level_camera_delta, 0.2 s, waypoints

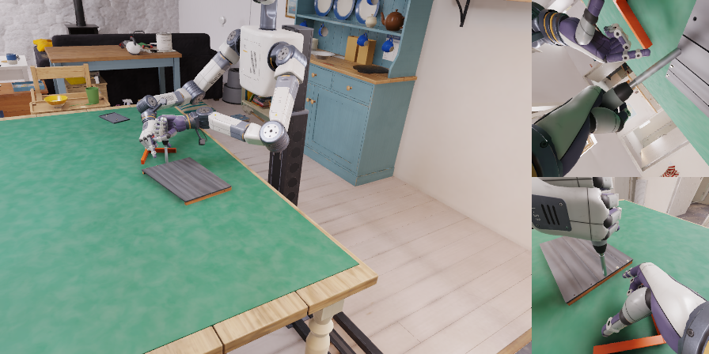R -406 688 1509, 55 82 -16, -31 2 -95, 72, tips 15 -12 123, 15 106 124, 6 44 74, -10 40 66, -21 38 59. L -397 574 1379, -48 11 -87, 86 -11 -49, 0, tips 35 -64 103, 20 -38 68, 5 -37 67, -9 -33 62, -22 -32 59. Base. Camera 733, 3 46 89, 100 -6 0

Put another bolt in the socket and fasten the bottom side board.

R500500500500500500499t500500500i500500500m500500500r500500500l500500499 L500506500501499501500t499498499i500492488m500492490r498492493l499490489 B500500500
